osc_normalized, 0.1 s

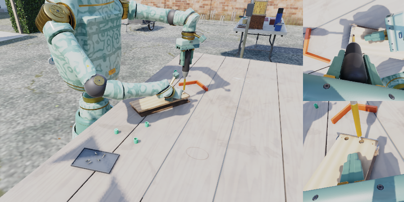R 480 102 51, 4 86 -51, 100 -4 0, 0. L 503 154 215, 0 0 -100, -58 -81 0, 36. Base. Camera 813 -886 577, -38 79 -48, 90 44 0

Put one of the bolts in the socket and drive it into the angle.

[0.000, 0.000, 0.000, 0.000, 0.000, 0.000, 1.00, 0.001, 0.001, -0.020, 0.000, 0.000, 0.000, 0.53, 0.000, 0.000, 0.000]
